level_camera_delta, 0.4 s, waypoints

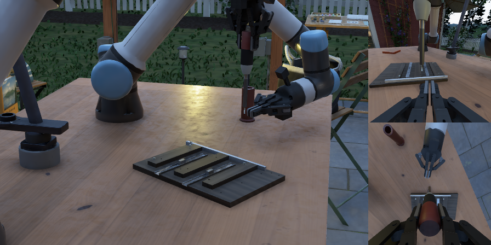R 160 263 1469, 0 100 0, 72 0 -69, 31. L 195 463 1518, -81 15 -57, -58 -5 81, 4. Camera 1324, 0 31 95, 100 0 0

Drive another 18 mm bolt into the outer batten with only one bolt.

R517523428500500500479 L537503575552492508503
